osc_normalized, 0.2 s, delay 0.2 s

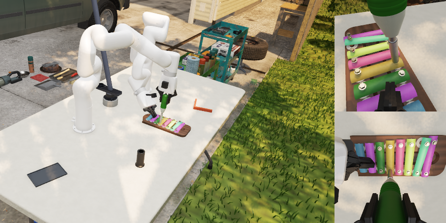R 401 -14 182, 0 -13 -99, 100 3 0, 35. L 331 -3 49, 78 -26 -56, -31 -95 1, 0. Camera 1058 -1475 1010, -35 80 -49, 88 46 12

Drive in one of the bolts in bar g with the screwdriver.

[0.000, 0.000, 0.000, 0.000, 0.000, 0.000, 0.42, 0.000, 0.000, 0.000, 0.000, 0.000, 0.000, 0.98]
